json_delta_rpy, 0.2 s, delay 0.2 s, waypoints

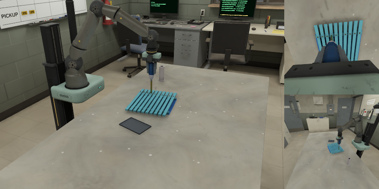R 526 152 179, -1 0 -100, 99 12 -1, 33. Base. Camera 1155 -1228 725, -41 81 -42, 90 44 -2

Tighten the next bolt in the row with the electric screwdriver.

{"arm": {"position": {"x": -2.1, "y": 0.3, "z": 0.0}, "rotation": {"roll": 0.2, "pitch": -0.9, "yaw": 0.0}, "grip": 0.21}}
